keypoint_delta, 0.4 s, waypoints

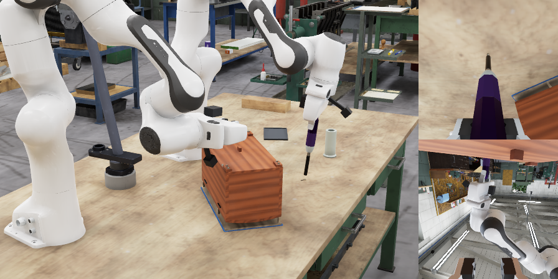R 48 472 1558, 69 7 72, -73 1 69, 25. L 324 559 1834, -17 98 7, -38 0 -93, 28. Camera 757, 0 32 95, 100 1 0

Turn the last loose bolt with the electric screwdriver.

R500500500 L496476499511501526490501475
